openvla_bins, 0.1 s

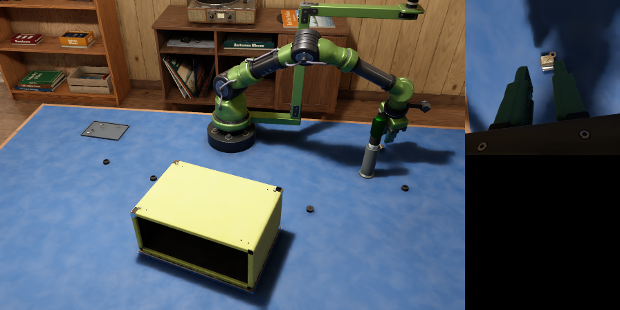R 506 -64 1302, 12 55 82, 21 80 -57, 25. Camera 814, -1 -79 -61

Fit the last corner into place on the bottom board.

128 129 130 128 128 128 68
